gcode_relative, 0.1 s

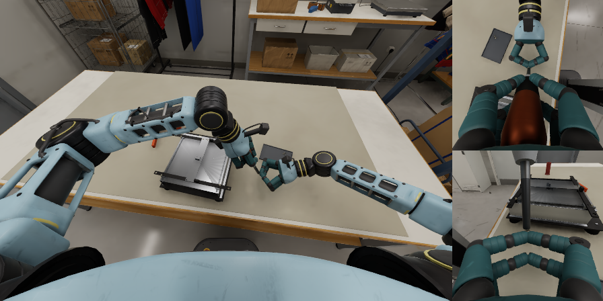R 374 -125 94, 0 91 -42, 100 -1 -1, 0, tips 19 -4 108, 19 5 108, -19 6 109, -19 -5 109. L 373 -70 225, 3 -44 -90, -100 -2 -3, 5, tips 21 10 128, 19 -11 129, -19 -2 129, -19 7 130. Base. Head 0 55. Camera 126 -1 624, 57 0 -82, 0 -100 0

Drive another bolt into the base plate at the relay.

T1 M100 (thumb) 0.0 -1.3 1.6
T1 M100 (index) 0.0 2.2 1.9
T1 M100 (middle) 0.0 2.1 2.1
T1 M100 (ring) 0.0 -2.1 2.1
T2 G91 G1 X0.0 Y0.0 Z0.0 A0.0 B0.0 C0.0 S0.2
